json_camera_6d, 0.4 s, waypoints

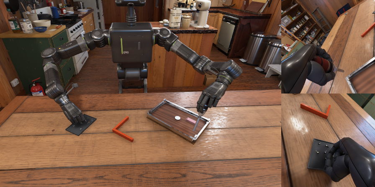R -344 159 956, 15 73 67, 73 37 -58, 0, tips 17 39 106, 19 51 108, 7 44 67, -9 40 60, -21 39 55. L 283 72 749, -23 91 33, 71 -7 70, 26, tips 15 -25 124, 23 -66 125, 6 -66 125, -10 -44 56, -22 -42 51. Base. Camera 658, 0 -84 -54
{"right": {"position": [-0.344, 0.159, 0.956], "rotation": [0.670, -0.571, 0.473, 0.726, 0.375, -0.576], "gripper": 0.000, "thumb": [0.017, 0.039, 0.106], "index": [0.019, 0.051, 0.108], "middle": [0.007, 0.044, 0.067], "ring": [-0.009, 0.040, 0.060], "little": [-0.021, 0.039, 0.055]}, "left": {"position": [0.283, 0.072, 0.749], "rotation": [-0.665, -0.397, 0.633, 0.710, -0.072, 0.701], "gripper": 0.026, "thumb": [0.015, -0.025, 0.124], "index": [0.023, -0.066, 0.125], "middle": [0.006, -0.066, 0.125], "ring": [-0.010, -0.044, 0.056], "little": [-0.022, -0.042, 0.051]}, "base": [0.000, 0.000, 0.000]}

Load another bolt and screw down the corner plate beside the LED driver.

{"right": {"position": [-0.344, 0.140, 0.944], "rotation": [0.670, -0.571, 0.474, 0.727, 0.374, -0.576], "gripper": 0.000, "thumb": [0.020, 0.055, 0.096], "index": [0.023, 0.036, 0.097], "middle": [0.007, 0.044, 0.064], "ring": [-0.010, 0.041, 0.057], "little": [-0.021, 0.041, 0.051]}, "left": {"position": [0.284, 0.071, 0.749], "rotation": [-0.665, -0.397, 0.632, 0.709, -0.071, 0.701], "gripper": 0.011, "thumb": [0.016, -0.055, 0.113], "index": [0.022, -0.053, 0.121], "middle": [0.006, -0.056, 0.122], "ring": [-0.010, -0.044, 0.056], "little": [-0.021, -0.042, 0.051]}, "base": [0.000, 0.000, 0.000]}
